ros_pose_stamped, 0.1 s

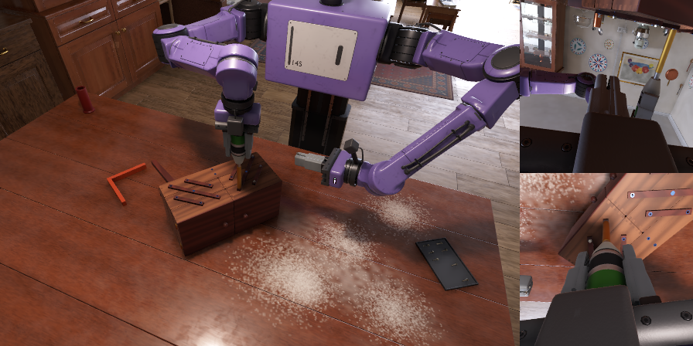R 520 -79 285, 0 0 -100, 26 -97 0, 37. L 428 55 230, -10 -98 -14, 99 -10 0, 2. Base. Camera 1066 182 785, -68 -25 -69, -38 93 3
right_pose: {position: {x: 0.5204, y: -0.0787, z: 0.2848}, orientation: {x: 0.991, y: 0.132, z: 0.001, w: 0.002}}
right_gripper: {position: 0.0367}
left_pose: {position: {x: 0.4283, y: 0.0551, z: 0.2300}, orientation: {x: 0.561, y: 0.505, z: -0.487, w: 0.439}}
left_gripper: {position: 0.0019}
base: {forward: 0.0000, left: 0.0000, turn_left: 0.000}

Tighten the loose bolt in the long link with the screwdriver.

right_pose: {position: {x: 0.5175, y: -0.0793, z: 0.3096}, orientation: {x: 0.991, y: 0.132, z: 0.001, w: 0.001}}
right_gripper: {position: 0.0270}
left_pose: {position: {x: 0.4282, y: 0.0551, z: 0.2300}, orientation: {x: 0.561, y: 0.505, z: -0.487, w: 0.439}}
left_gripper: {position: 0.0000}
